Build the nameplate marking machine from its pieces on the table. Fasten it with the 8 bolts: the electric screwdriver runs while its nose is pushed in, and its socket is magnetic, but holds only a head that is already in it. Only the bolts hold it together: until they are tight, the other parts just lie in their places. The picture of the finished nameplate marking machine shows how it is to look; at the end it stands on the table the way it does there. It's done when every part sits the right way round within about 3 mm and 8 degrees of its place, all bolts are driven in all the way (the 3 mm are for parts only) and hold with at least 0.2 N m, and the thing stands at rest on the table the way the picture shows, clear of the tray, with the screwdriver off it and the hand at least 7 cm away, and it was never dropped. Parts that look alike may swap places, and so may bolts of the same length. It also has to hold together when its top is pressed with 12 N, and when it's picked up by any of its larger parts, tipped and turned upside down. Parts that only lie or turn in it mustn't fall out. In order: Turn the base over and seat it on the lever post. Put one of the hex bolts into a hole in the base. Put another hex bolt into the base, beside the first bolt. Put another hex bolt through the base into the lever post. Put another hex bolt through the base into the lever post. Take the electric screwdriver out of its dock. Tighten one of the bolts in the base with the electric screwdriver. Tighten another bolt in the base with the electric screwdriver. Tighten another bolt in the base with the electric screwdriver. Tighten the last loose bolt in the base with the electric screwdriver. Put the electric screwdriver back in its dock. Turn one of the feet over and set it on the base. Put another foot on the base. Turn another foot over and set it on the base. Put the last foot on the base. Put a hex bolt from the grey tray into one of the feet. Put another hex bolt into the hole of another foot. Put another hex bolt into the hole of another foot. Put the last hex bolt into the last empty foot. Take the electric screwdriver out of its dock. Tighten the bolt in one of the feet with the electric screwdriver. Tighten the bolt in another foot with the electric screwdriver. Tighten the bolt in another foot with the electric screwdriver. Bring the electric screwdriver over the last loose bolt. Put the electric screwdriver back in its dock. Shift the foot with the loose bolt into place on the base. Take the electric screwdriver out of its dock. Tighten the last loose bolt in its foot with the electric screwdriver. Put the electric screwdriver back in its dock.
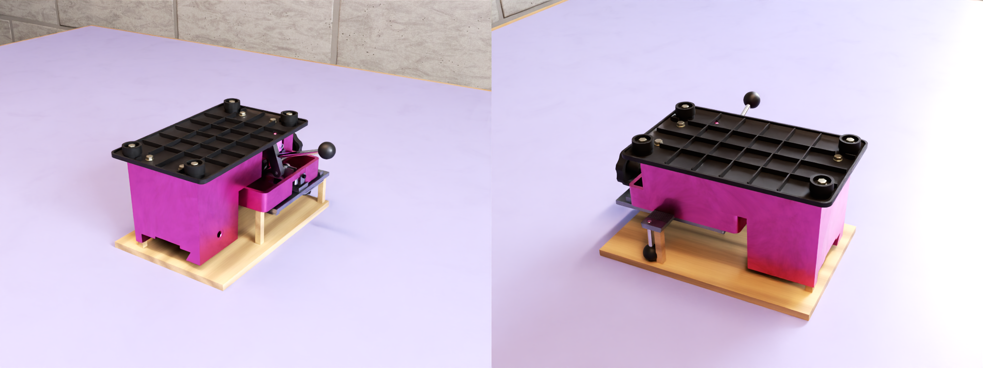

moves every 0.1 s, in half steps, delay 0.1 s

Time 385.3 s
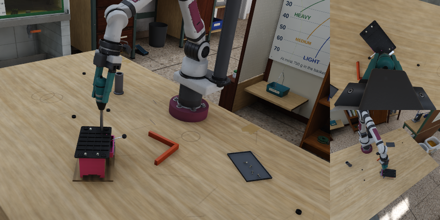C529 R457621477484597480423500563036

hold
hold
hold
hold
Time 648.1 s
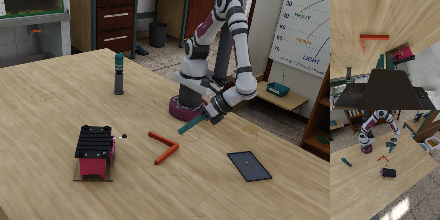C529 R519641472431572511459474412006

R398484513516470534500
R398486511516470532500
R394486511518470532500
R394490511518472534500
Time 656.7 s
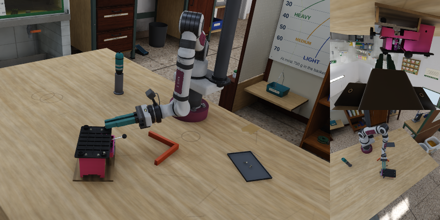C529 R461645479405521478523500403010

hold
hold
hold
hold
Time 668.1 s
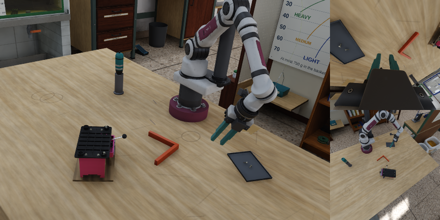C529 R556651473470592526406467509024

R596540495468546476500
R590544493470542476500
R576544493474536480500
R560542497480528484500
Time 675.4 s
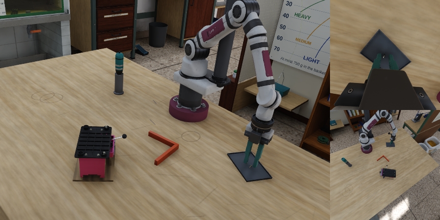C529 R586669471500600500419500559014

R502508500
R502508500
R500508500
R500508500
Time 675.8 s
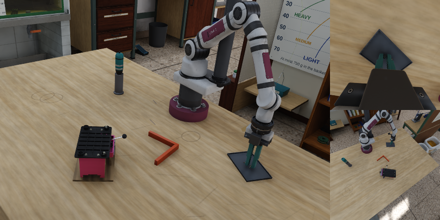C529 R586671471500600500419500559010

R498506498
R500504498
R500504500
R500504500
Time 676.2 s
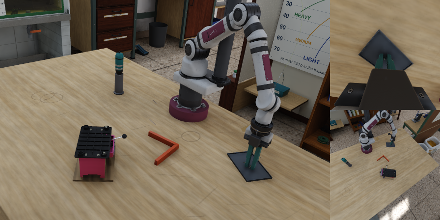C529 R586672471500600500419500559010

hold
hold
R500500500500500500490
hold
hold
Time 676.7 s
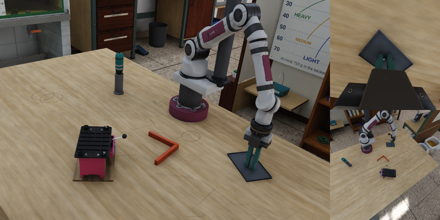C529 R586673471500600500419500559006

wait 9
R502500500
R504500500
R504500500
R504500500
R504500500
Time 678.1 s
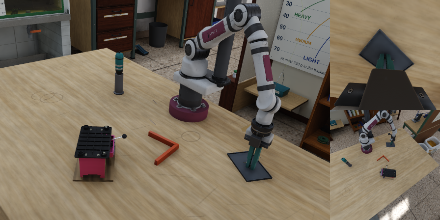C529 R587673471500600500419500559006

hold
R502500500
R500500500500500500514
R500500500500500500504
hold
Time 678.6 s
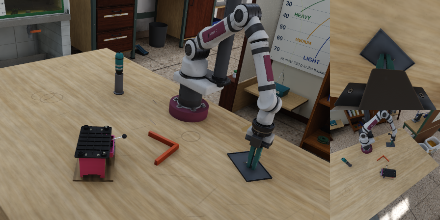C529 R587673471500600500419500559006

hold
hold
R502500504
R506500508
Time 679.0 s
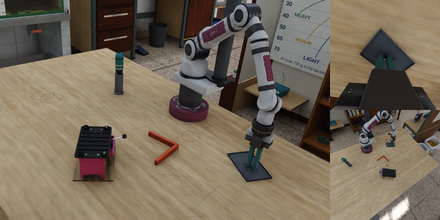C529 R587673471500600500419500559010

R506500508
R506500508
R504500508
R504500506
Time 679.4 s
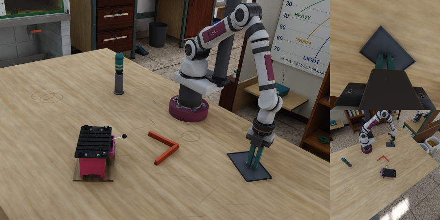C529 R588673472500600500419500559010

R504500504
hold
hold
R500502502500500500490
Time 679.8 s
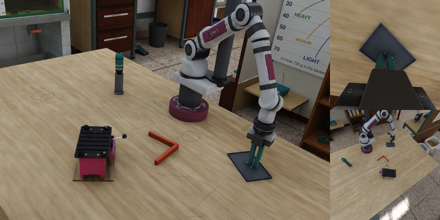C529 R589673473500600500419500559010

hold
hold
hold
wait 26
R500494500
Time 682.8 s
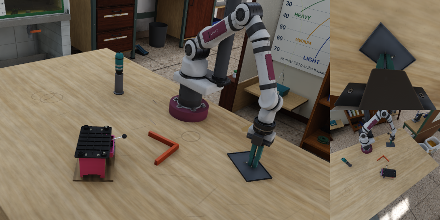C529 R589673473500600500419500559006

R500482500
R486464500500504496500
R466448500502510490500
R442444499502516482500
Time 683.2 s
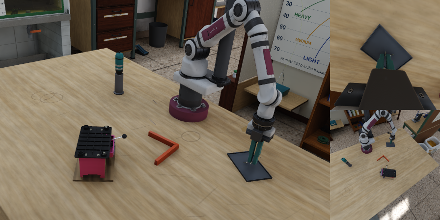C529 R587667473502600499421502561006

R422448501502522478500
R410456503504526474500
R404460501504528474500
R402462501504528474500
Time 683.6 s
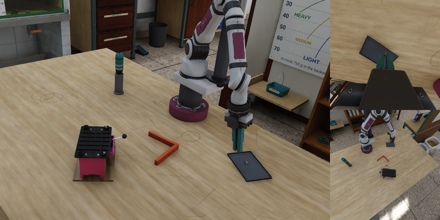C529 R571657474521598499433515573006

R400464501502530472500
R398468501502530472500
R398472501504528472500
R398474501504528472500
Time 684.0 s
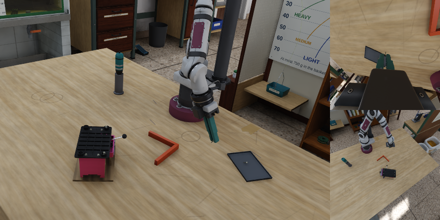C529 R550649474541591494455526585006

R396478503502530470500
R394480505502530470500
R396480505504530470500
R398482505504530470500
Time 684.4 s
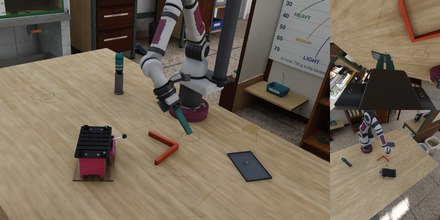C529 R528644475558580484481532593006

R394484505502532470500
R394484505502532470500
R396486505502530468500
R396488501502530468500
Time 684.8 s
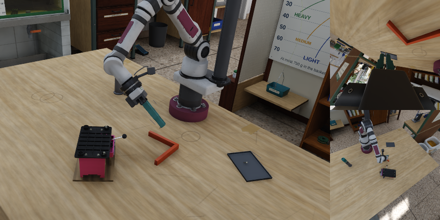C529 R506640476570566471509532594006

R394490499502532468500
R390490497502534466500
R390492499502534466500
R392494501502534468500
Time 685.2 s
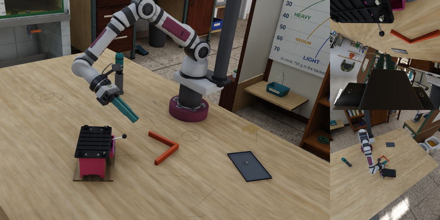C529 R483637476576548456537524590006

R394496501502534468500
R394500501502534468500
R396506501500534468500
R406512501500530472500
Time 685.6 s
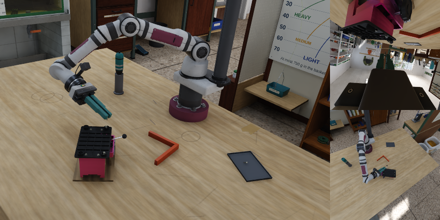C529 R461636477573532440560511579006

R424516501500524478500
R448520499500518486500
R470522500500512492500
R486520500
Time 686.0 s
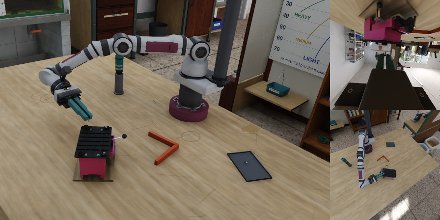C529 R447640477568522430572501570006

R496516498
R498510498
R500506500
hold
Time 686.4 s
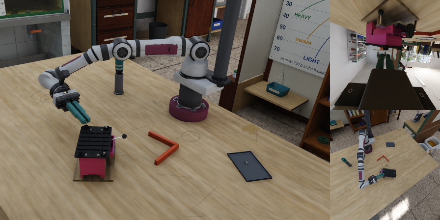C529 R446642477567521429573501568006

R500500500
hold
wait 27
R500502500
R500506500
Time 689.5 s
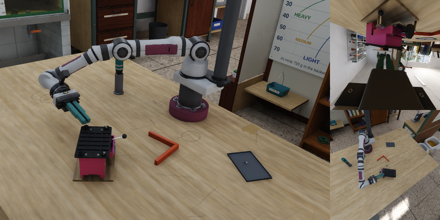C529 R446643477567521429573501568006

R500508500
R500506500
R500504500
hold
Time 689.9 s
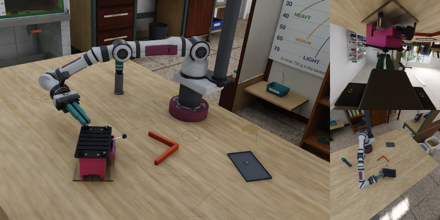C529 R446644477567521429573501568006

R500504502
hold
R500504500
hold
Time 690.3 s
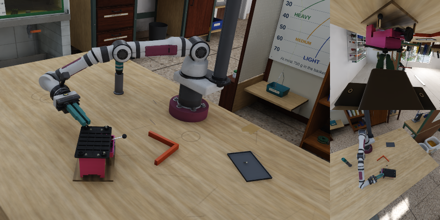C529 R446644478567521429573501568006

R500504500
hold
hold
hold
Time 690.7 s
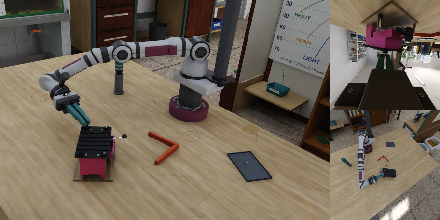C529 R446645478567521428573501568006

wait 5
R500502500
R500500500
R500498498
hold
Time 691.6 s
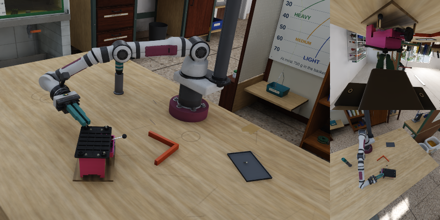C529 R446645477567521429573501568006

R500500500
R500502500
R500504500
R502504500
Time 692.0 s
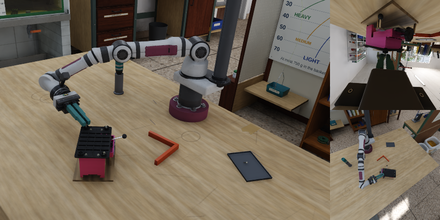C529 R446645477567521429573501568006

R502504500
R502506500
hold
hold
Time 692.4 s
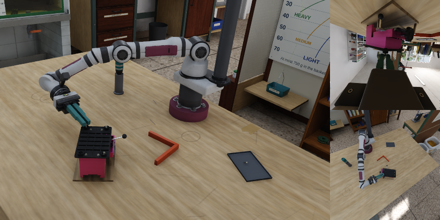C529 R446645477567521428573501568006

hold
hold
hold
hold
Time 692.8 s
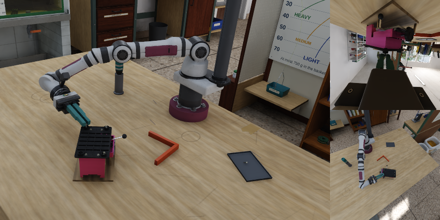C529 R446645477567521428573501568006

hold
R502502500
R502500500
R502498500
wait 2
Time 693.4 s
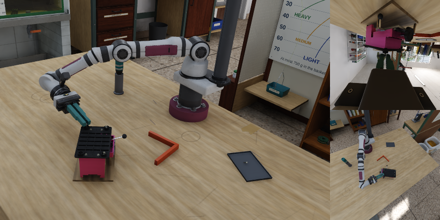C529 R446644477567521429573501568006

hold
R500502500
R500504500
R500504500
R500504500
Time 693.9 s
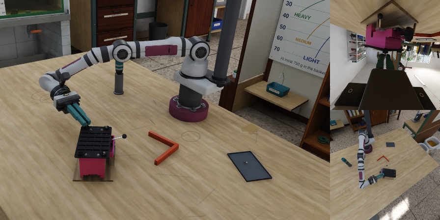C529 R447645477567521429573501568006

R500506500
hold
hold
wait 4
R500502500
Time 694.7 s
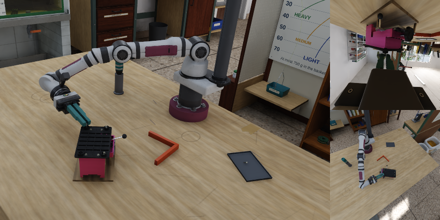C529 R447645477567520428573501568006

R500500500
R500498498
hold
hold
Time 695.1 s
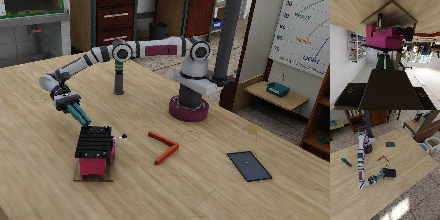C529 R447644477567521429573501568006

R498502500
hold
R500504502
hold
